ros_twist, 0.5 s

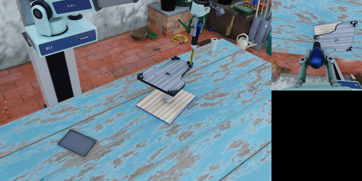R 663 478 382, -3 0 -100, 18 -98 0, 34. Base. Camera 1347 -303 878, -64 42 -65, 55 83 0

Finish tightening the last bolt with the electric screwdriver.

twist: {linear: {x: 0.000, y: 0.000, z: 0.000}, angular: {x: 0.00, y: 0.00, z: 0.00}}
gripper: {position: 0.000}
cmd_vel: {linear: {x: 0.000, y: 0.000}, angular: {z: 0.000}}
